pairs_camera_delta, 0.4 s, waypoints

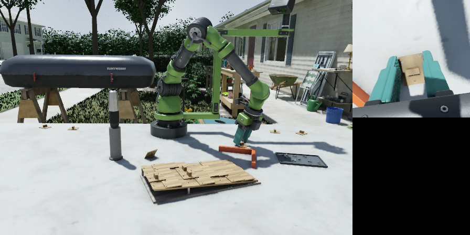R 259 91 1054, -22 84 49, 80 -13 58, 32. Camera 359, 1 -97 -24

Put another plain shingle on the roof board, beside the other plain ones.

position x=+5 y=-25 z=-12 rotation rx=-7.0 ry=+1.2 rz=-5.4
